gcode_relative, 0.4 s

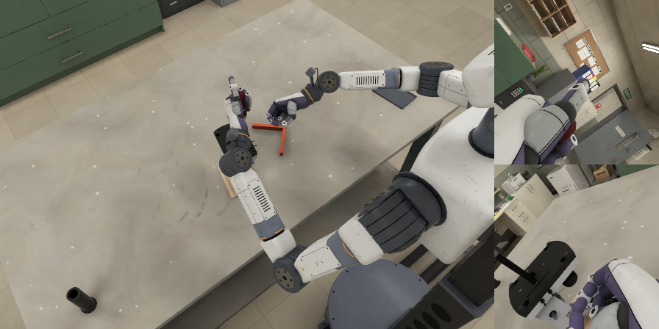R 575 104 202, -42 82 -39, 91 36 -21, 0, tips 18 41 105, 19 53 107, 6 44 68, -10 42 61, -21 40 55. L 595 160 389, 16 -97 19, -97 -18 -13, 0, tips 68 -94 79, 22 -39 77, 5 -35 72, -11 -33 68, -29 -44 74. Base. Camera -69 624 1165, 49 -31 -81, -59 -80 -6

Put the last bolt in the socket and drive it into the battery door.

T2 G91 G1 X0.3 Y0.1 Z-2.0
